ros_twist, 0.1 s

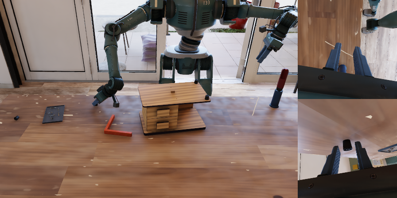R 423 -532 23, -33 -60 -73, 88 -48 0, 32. L 399 303 277, -6 -37 -93, -99 17 0, 26. Base. Camera 1563 -218 753, -85 -2 -53, -3 100 0

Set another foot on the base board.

right_twist: {linear: {x: -0.001, y: 0.011, z: -0.021}, angular: {x: 0.00, y: 0.00, z: 0.00}}
right_gripper: {position: 0.032}
left_twist: {linear: {x: 0.000, y: 0.000, z: 0.000}, angular: {x: 0.00, y: 0.00, z: 0.00}}
left_gripper: {position: 0.026}
cmd_vel: {linear: {x: 0.000, y: 0.000}, angular: {z: 0.00}}
